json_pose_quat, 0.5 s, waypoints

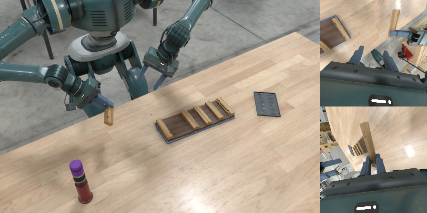R 418 -187 159, 36 62 -69, -30 -62 -72, 15. L 463 -45 240, -23 -42 -88, -58 -66 47, 56. Base. Camera 1199 -473 949, -60 39 -70, 54 84 1
{"right": {"position": [0.418, -0.187, 0.159], "rotation": [0.376, -0.894, 0.217, -0.112], "gripper": 0.015}, "left": {"position": [0.463, -0.045, 0.240], "rotation": [0.244, 0.910, -0.332, -0.040], "gripper": 0.056}, "base": [0.000, 0.000, 0.000]}

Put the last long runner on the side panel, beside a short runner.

{"right": {"position": [0.410, -0.087, 0.185], "rotation": [0.475, -0.842, 0.223, -0.129], "gripper": 0.000}, "left": {"position": [0.453, -0.067, 0.234], "rotation": [0.254, 0.931, -0.255, -0.064]}}
